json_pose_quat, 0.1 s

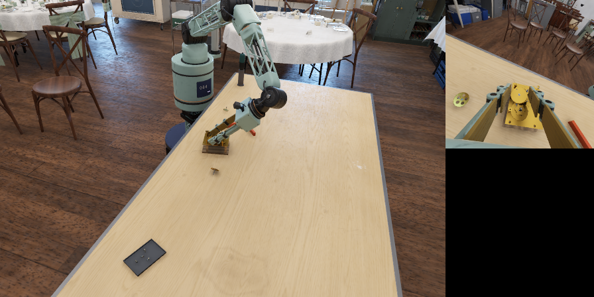R 780 -412 91, -58 -44 -68, -71 69 16, 52. Base. Camera 1686 -1122 867, -62 52 -59, 63 78 2
{"arm": {"position": [0.780, -0.412, 0.091], "rotation": [0.391, 0.385, -0.832, 0.087], "gripper": 0.052}, "base": [0.000, 0.000, 0.000]}

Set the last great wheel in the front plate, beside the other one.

{"arm": {"position": [0.780, -0.412, 0.098]}}
